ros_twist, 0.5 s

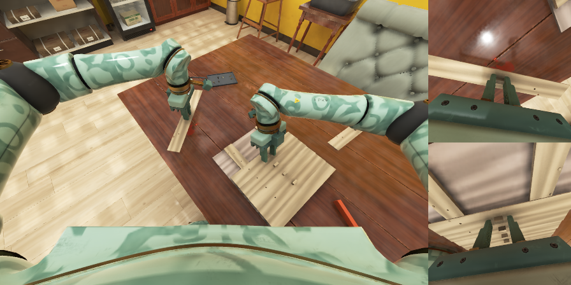R 390 -193 38, -32 -25 -91, 61 -79 0, 34. L 541 104 80, 0 0 -100, -98 21 -1, 17. Base. Head 0 60. Camera 175 0 500, 50 0 -87, 0 -100 0

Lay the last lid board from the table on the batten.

right_twist: {linear: {x: 0.022, y: -0.068, z: 0.071}, angular: {x: 0.04, y: -0.07, z: -0.02}}
right_gripper: {position: 0.034}
left_twist: {linear: {x: 0.000, y: 0.000, z: 0.000}, angular: {x: 0.00, y: 0.00, z: 0.00}}
left_gripper: {position: 0.010}
cmd_vel: {linear: {x: 0.000, y: 0.000}, angular: {z: 0.000}}
head: {pan: 0.00, tilt: 0.00}
